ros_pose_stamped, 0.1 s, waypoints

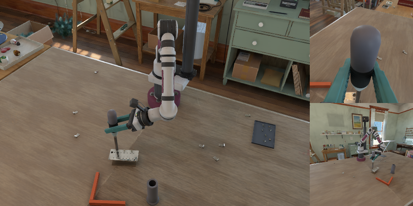R 423 -29 952, 30 -85 -43, -94 -33 0, 34. Camera 989 457 1718, -66 -34 -67, -45 89 -1
pose: {position: {x: 0.4228, y: -0.0291, z: 0.9522}, orientation: {x: 0.691, y: -0.487, z: 0.436, w: 0.309}}
gripper: {position: 0.0342}

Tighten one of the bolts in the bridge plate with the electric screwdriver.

pose: {position: {x: 0.4227, y: -0.0291, z: 0.9518}, orientation: {x: 0.691, y: -0.489, z: 0.436, w: 0.304}}
gripper: {position: 0.0001}
